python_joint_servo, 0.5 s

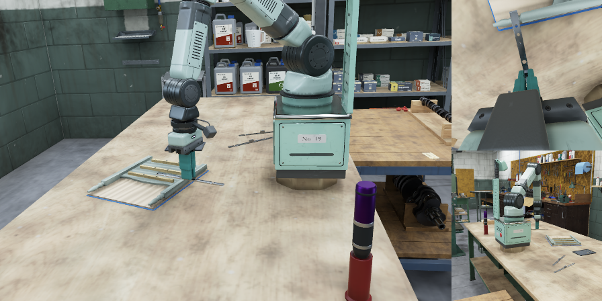R joints -30 43 8 120 -17 18 73, 327 213 863, 0 0 -100, -35 -94 0, 7. Camera 81 1213 1284, 13 -93 -33, -99 -12 -5
arm.servo_j([-0.529, 0.747, 0.134, 2.097, -0.296, 0.309, 1.267])
arm.gripper.move(0.007)

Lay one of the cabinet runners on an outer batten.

arm.servo_j([-0.218, 0.741, 0.154, 2.107, -0.350, 0.318, 1.023])
arm.gripper.move(0.005)
